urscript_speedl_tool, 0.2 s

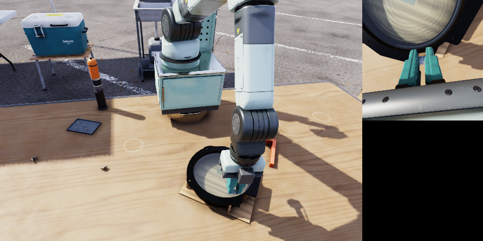R 153 498 349, 0 100 2, 100 0 6, 14. Camera 591, 1 62 79, 100 -2 0

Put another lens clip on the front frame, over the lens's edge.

speedl(in_tool([-0.009, -0.027, 0.053, -0.03, -0.04, -0.07]), a=5)
rq_move(226)
